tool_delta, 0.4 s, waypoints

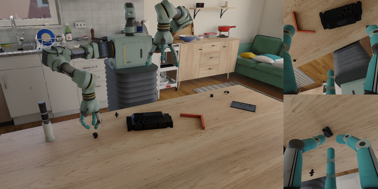R -249 550 855, 0 100 1, -86 -1 52, 26, tips 0 -21 147, 18 10 147, -18 11 147. L 101 264 986, 0 100 0, -91 0 -41, 142, tips 0 82 147, 71 -41 147, -71 -41 147. Base. Camera 625, 0 41 91, 100 1 0

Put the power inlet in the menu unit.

R503496544501501500499t500500500i500500500m500500500 L500500500 B500500500
